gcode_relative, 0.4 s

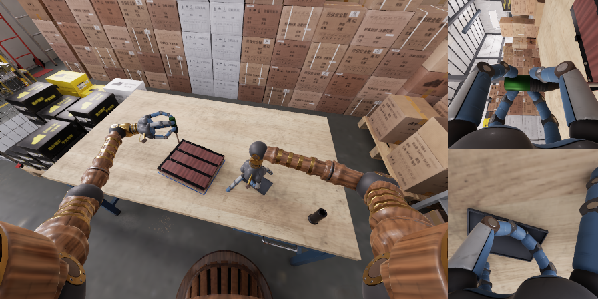R 565 -149 2, 0 0 -100, 92 39 0, 0, tips 0 -8 162, 140 0 163, 0 8 162, -135 0 166. L 812 295 223, 25 -97 -1, -71 -18 -68, 38, tips 0 30 176, 30 2 177, -1 -27 176, -28 -2 176. Base. Head 0 50. Camera 114 1 835, 64 0 -77, 0 -100 0

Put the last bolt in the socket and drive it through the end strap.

T1 G91 G1 X-0.2 Y-0.3 Z7.0
T2 G91 G1 X0.0 Y0.0 Z0.0 A0.0 B0.0 C0.0 S23.7
T2 M100 (thumb) 0.0 0.0 -1.0
